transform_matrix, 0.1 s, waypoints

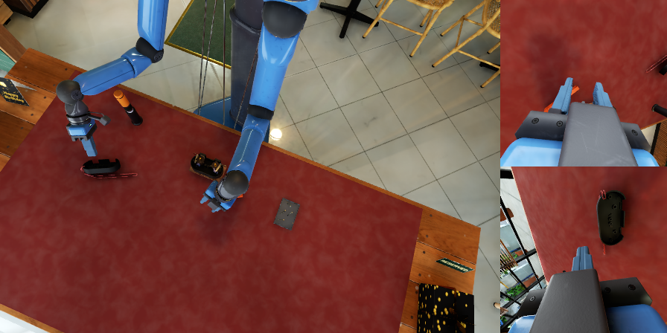R 632 -154 169, 46 39 -80, -60 -53 -60, 0. L 520 294 143, 33 -25 -91, 1 -96 27, 41. Base. Camera 622 461 1154, -29 -13 -95, -59 80 7
right matrix: 0.654 -0.598 0.463 0.632 -0.756 -0.528 0.387 -0.154 0.013 -0.603 -0.797 0.169; gripper: 0.000
left matrix: 0.943 0.013 0.334 0.520 0.102 -0.963 -0.250 0.294 0.318 0.269 -0.909 0.143; gripper: 0.041
base: 0.000 0.000 0.000

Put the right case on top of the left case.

right matrix: 0.656 -0.602 0.456 0.633 -0.755 -0.528 0.389 -0.154 0.007 -0.599 -0.801 0.168
left matrix: 0.948 -0.025 0.316 0.523 0.081 -0.945 -0.318 0.290 0.307 0.327 -0.894 0.136; gripper: 0.035
